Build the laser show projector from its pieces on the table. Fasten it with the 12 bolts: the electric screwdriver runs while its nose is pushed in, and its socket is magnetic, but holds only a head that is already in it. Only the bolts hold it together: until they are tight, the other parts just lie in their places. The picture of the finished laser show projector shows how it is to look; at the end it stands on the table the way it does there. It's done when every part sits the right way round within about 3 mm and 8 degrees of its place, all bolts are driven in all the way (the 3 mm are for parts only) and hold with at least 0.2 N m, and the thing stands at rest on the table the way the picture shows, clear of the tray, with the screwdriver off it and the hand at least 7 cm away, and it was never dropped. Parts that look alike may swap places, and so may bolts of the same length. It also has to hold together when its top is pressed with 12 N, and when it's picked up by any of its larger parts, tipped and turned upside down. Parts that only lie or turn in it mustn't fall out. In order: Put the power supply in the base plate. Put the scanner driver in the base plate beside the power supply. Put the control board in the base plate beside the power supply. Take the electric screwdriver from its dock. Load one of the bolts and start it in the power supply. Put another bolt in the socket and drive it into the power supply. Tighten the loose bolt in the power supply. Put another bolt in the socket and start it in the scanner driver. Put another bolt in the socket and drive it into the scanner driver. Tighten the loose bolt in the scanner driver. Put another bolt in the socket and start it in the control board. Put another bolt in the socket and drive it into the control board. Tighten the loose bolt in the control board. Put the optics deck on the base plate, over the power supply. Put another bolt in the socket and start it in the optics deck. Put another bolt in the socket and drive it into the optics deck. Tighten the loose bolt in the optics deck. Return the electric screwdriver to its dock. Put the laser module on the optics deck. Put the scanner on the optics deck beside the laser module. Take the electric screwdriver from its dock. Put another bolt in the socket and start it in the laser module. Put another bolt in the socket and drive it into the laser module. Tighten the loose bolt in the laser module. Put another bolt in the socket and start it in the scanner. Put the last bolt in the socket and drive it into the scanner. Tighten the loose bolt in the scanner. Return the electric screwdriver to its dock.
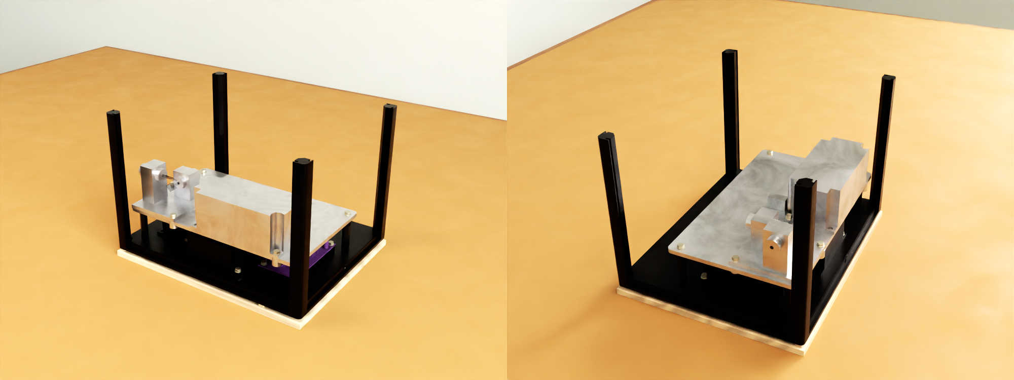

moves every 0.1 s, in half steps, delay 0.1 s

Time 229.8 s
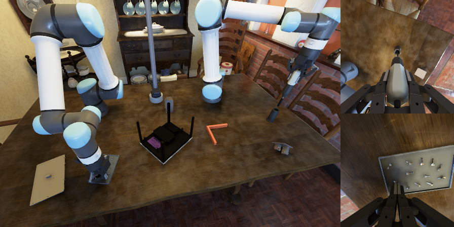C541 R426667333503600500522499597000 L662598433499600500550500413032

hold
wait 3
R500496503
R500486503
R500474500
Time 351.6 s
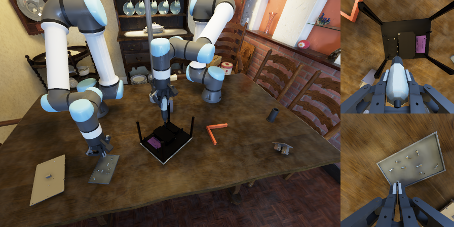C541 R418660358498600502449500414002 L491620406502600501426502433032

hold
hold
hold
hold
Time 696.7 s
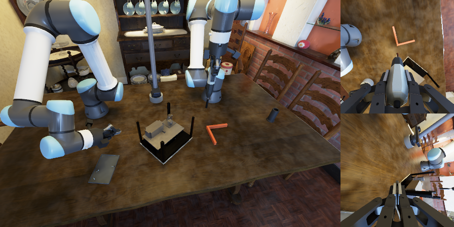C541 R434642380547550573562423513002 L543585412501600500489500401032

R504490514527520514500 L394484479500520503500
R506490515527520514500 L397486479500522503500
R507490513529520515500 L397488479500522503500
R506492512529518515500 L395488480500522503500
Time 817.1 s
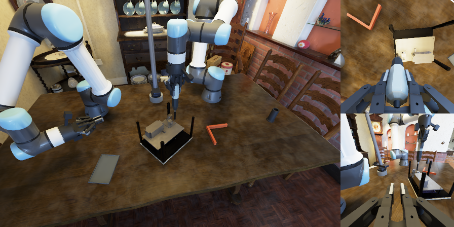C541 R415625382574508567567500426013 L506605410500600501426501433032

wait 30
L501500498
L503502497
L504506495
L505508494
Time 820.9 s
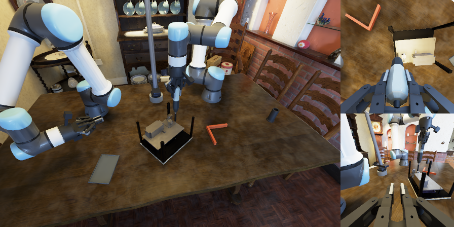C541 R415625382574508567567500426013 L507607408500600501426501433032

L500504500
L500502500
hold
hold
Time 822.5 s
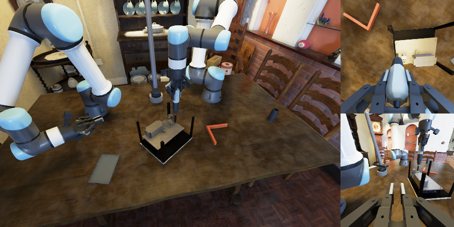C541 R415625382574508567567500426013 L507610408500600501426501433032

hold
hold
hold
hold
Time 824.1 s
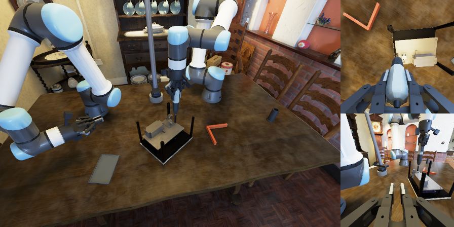C541 R415625382574508567567500426013 L507610408500600501426501433032

hold
hold
hold
hold
L500506503
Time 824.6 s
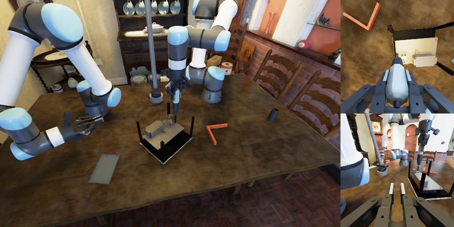C541 R415625382574508567567500426013 L507610408500600501426501433032

L500508503
hold
L500506500
hold
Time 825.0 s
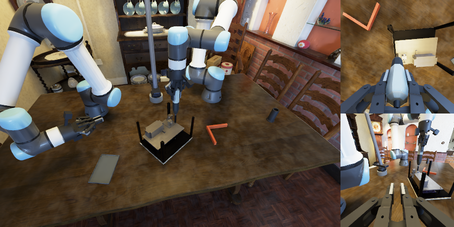C541 R415625382574508567567500426013 L507611409500600500426500433032

L500508500
hold
hold
L500506500
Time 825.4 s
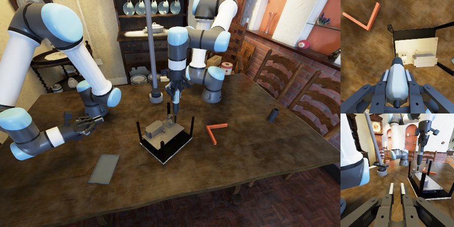C541 R415625382574508567567500426013 L507611409500600501426501433032

hold
L500508500
hold
hold
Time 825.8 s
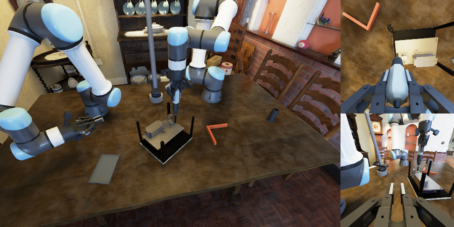C541 R415625382574508567567500426013 L507611408500600501426501433032

hold
hold
hold
hold
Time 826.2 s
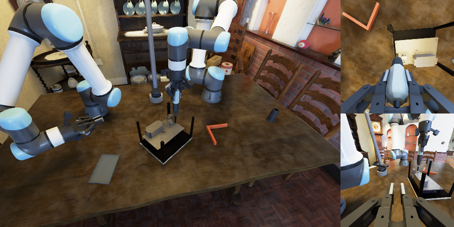C541 R415625382574508567567500426013 L507611408500600501426501433032

hold
hold
hold
hold
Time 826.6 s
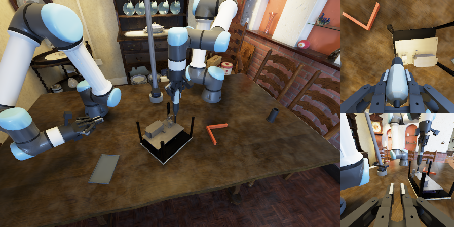C541 R415625382574508567567500426013 L507611408500600501426501433032

hold
hold
hold
hold
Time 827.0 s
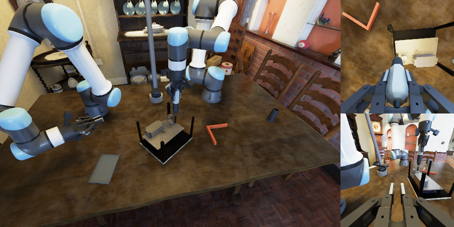C541 R415625382574508567567500426013 L507611408500600501426501433032

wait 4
L500504500
L500502500
L500500500
L500498500
L500498500
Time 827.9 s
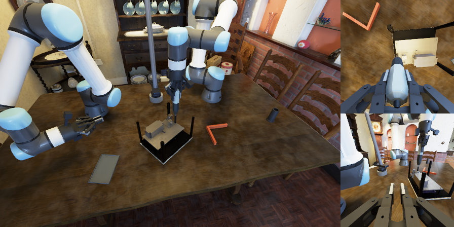C541 R415625382574508567567500426013 L507611408500600501426501433032

hold
hold
hold
hold
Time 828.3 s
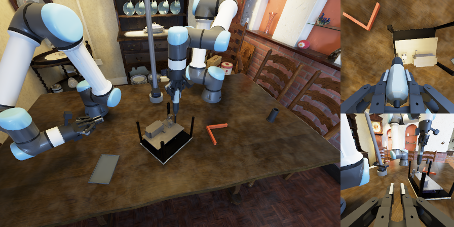C541 R415625382574508567567500426013 L507610408500600501426501433032

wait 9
L500498500
L500496500
L500488500
L497474500
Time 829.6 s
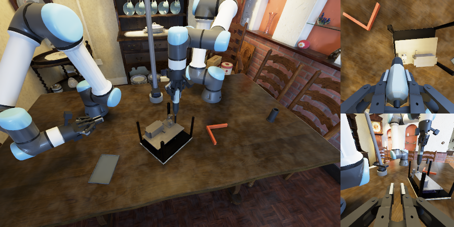C541 R415625382574508567567500426013 L507610409500600501426501433032

L494456501
L489442501
L476432501
L463428501501500498500
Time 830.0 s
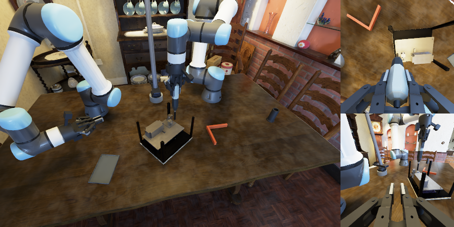C541 R415625382574508567567500426013 L505601409500600500426500433032

L450442501500500497500
L443476500500500497500
L443512500501500498500
L450544501501500498500
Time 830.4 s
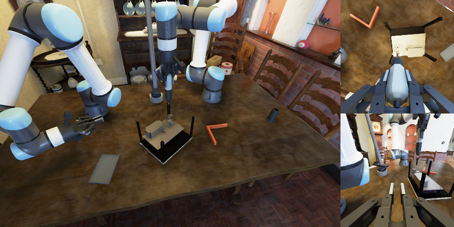C541 R415625382574508567567500426013 L494592409502600500426502433032

L460558501
L475558503
L487544500
L496524499
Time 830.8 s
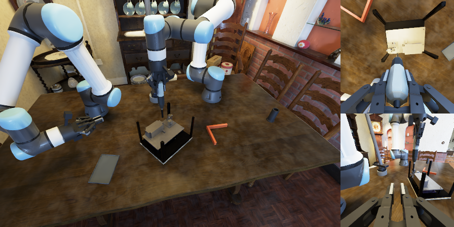C541 R415625382574508567567500426013 L486604409503600501426503433032

L498510499500500500500
L500502500
hold
hold
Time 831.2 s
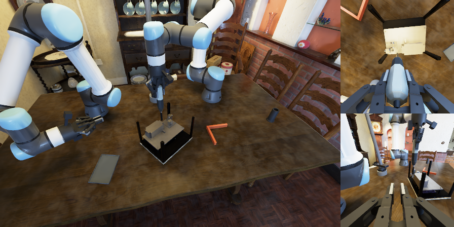C541 R415625382574508567567500426013 L486606409503600501426503433032

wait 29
L500498500
L500504500
L502508501
L503510500
L501508498
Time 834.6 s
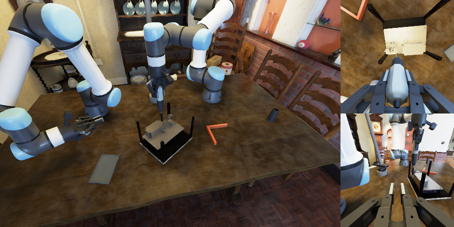C541 R415625382574508567567500426013 L486608409503600501426503433032

L500508500
L500506500
L500508500
L500512500
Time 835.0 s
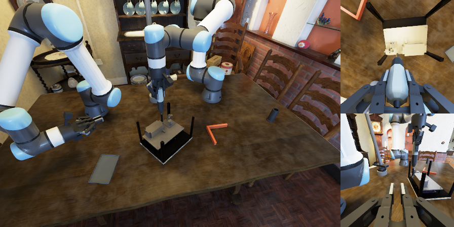C541 R415625382574508567567500426013 L486610409503600501426503433032

L500512500
L502510501
hold
hold
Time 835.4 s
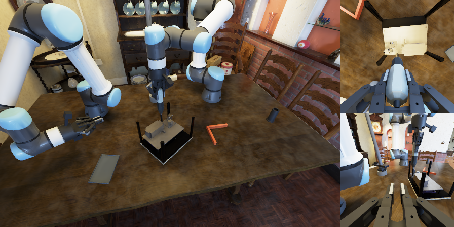C541 R415625382574508567567500426013 L486610409503600501426503433032

L500510500
hold
hold
hold
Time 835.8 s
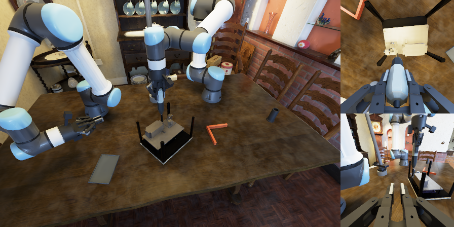C541 R415625382574508567567500426013 L486611409503600501426503433032

hold
L502508501
hold
L502508501
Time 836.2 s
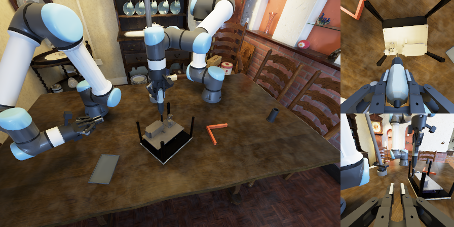C541 R415625382574508567567500426013 L486611409503600501426503433032

hold
hold
hold
hold
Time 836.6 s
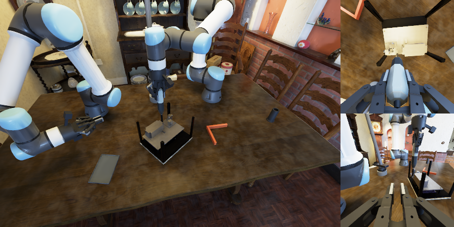C541 R415625382574508567567500426013 L486611409503600501426502433032

hold
hold
hold
hold
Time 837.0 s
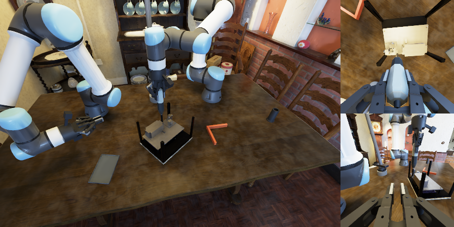C541 R415625382574508567567500426013 L486611409503600501426503433032

hold
hold
hold
hold
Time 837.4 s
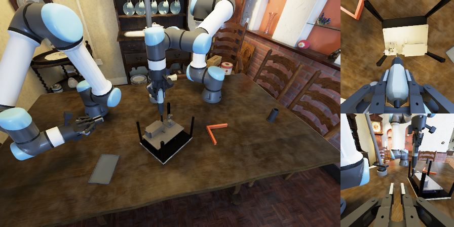C541 R415625382574508567567500426013 L486611409503600501426502433032

hold
hold
hold
hold
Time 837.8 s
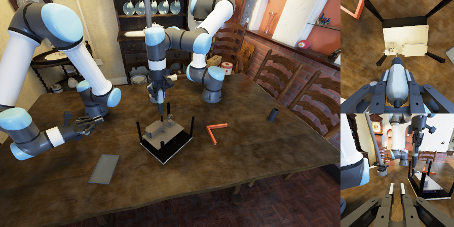C541 R415625382574508567567500426013 L486611409503600501426502433032

hold
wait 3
L500502500
L500500500
L502498501
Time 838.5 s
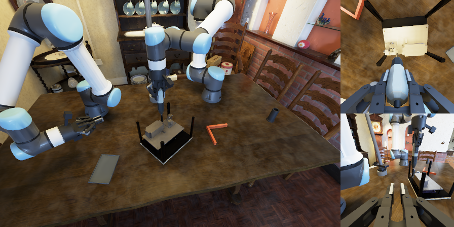C541 R415625382574508567567500426013 L486611409503600501426503433032

L502498501
hold
hold
hold
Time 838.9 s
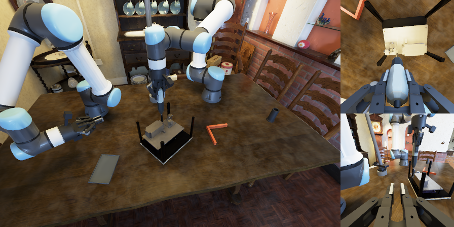C541 R415625382574508567567500426013 L486610409503600501426502433032

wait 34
L500498500
L500496500
L500490500
L499478502501498498500
L497466500501494498500
L498460499498486499500
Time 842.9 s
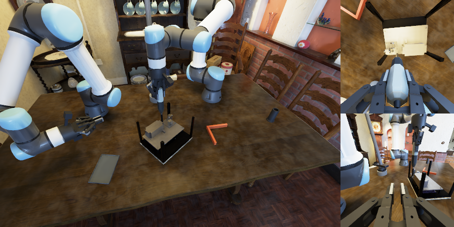C541 R415625382574508567567500426013 L486608409503600501427503432032

L501456498497478500500
L500456500500472500500
L498456499500466500500
L498456499500462500500
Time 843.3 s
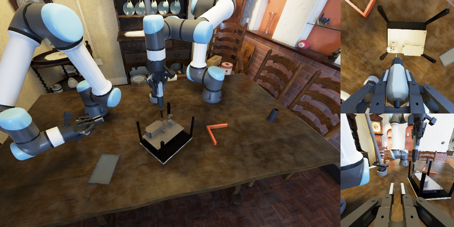C541 R415625382574508567567500426013 L486599409503600501440503420032

L500458500500462500500
L504462501500462500500
L510468500497462500500
L522478502498464499500
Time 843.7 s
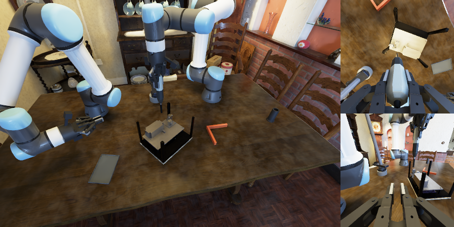C541 R415625382574508567567500426013 L487591409503600501465502406032

L530486504500464500500
L535494505500464500500
L537496504498462499500
L540498504498462499500
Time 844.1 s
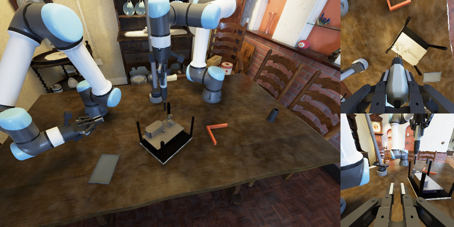C541 R415625382574508567567500426013 L493589410503600501492501400032

L542496505500462500500
L539498506500464500500
L537498504498464499500
L539498506498462499500
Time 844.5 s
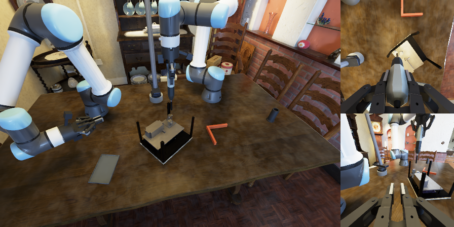C541 R415625382574508567567500426013 L502589411502600501521501402032

L541496507498462499500
L541496507500464500500
L539496506500462500500
L540498504500462497500
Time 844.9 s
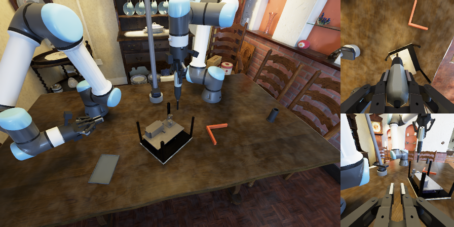C541 R415625382574508567567500426013 L511589413502600501547501412032

L540498504500462497500
L539498506500464500500
L539498506498464499500
L539498506498464499500
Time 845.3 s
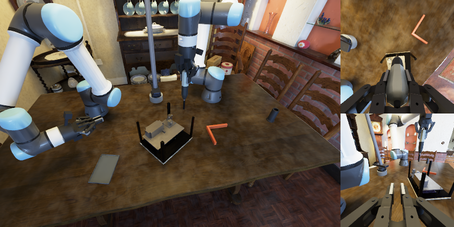C541 R415625382574508567567500426013 L520589414502600502570500429032

L539498506500464500500
L539496506500462500500
L539496506500462497500
L540498504500464497500
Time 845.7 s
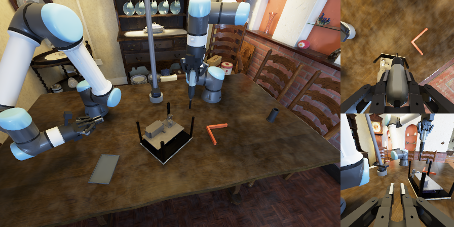C541 R415625382574508567567500426013 L528589415501600502588500452032

L540498504498464499500
L539496506498464499500
L539496506500464500500
L539498506500462500500
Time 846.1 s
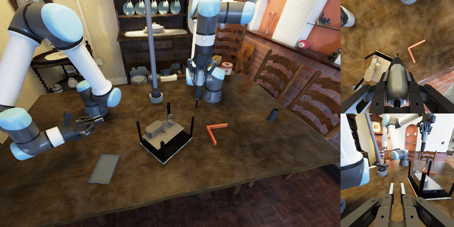C541 R415625382574508567567500426013 L537589416502600501597499478032

L539498506500462497500
L539496506500462497500
L539498506500464500500
L541498507500464500500
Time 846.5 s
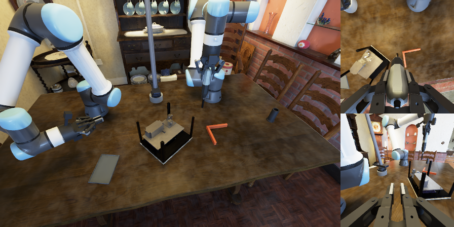C541 R415625382574508567567500426013 L546589417501600502600499506032

L540496504500464497500
L540496504500462497500
L540496504498462499500
L540498504500462500500
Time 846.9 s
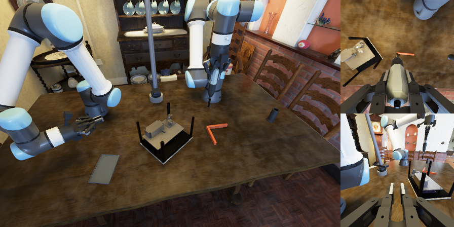C541 R415625382574508567567500426013 L554589418501600502594498534032

L540498504500462500500
L539498506498462499500
L539496506500464497500
L541496507501464498500
